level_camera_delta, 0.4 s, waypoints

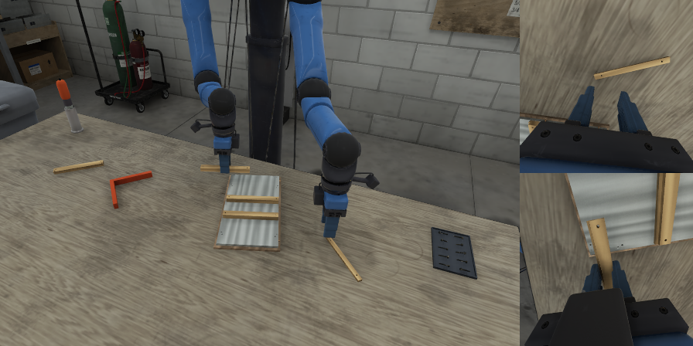R -106 601 882, -1 100 1, -5 1 -100, 21. L 176 594 610, 0 100 0, -6 0 -100, 40. Base. Camera 665, 0 58 82, 100 -1 0

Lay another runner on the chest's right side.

R499500501500500500479 L499499501500500500500 B500574499
